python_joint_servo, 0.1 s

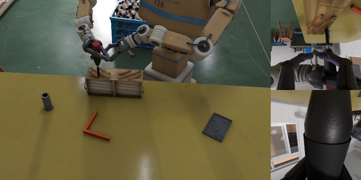R joints 67 36 -83 80 5 17 -18, 590 -68 1052, 52 86 0, -86 52 1, 0, tips 0 24 142, 0 31 157. L joints 61 3 -66 87 -35 -42 -17, 497 -135 981, 55 -67 -50, 77 64 0, 11, tips 0 14 130, 0 -14 130. Torso joints 493. Base. Camera 1282 576 1781, -60 -39 -70, -56 83 1
right.servo_j([1.174, 0.636, -1.450, 1.396, 0.093, 0.301, -0.318])
right.gripper.move(0.000)
right.move_thumb(0.000, 0.024, 0.142)
right.move_index(0.000, 0.031, 0.157)
left.servo_j([1.062, 0.050, -1.148, 1.525, -0.605, -0.732, -0.297])
left.gripper.move(0.011)
left.move_thumb(0.000, 0.014, 0.130)
left.move_index(0.000, -0.014, 0.130)
torso.move(0.493)
base.move(0.000, 0.000, 0.000)

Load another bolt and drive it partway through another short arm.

right.servo_j([1.170, 0.634, -1.450, 1.392, 0.099, 0.308, -0.322])
right.move_thumb(0.012, 0.057, 0.108)
right.move_index(-0.011, -0.031, 0.134)
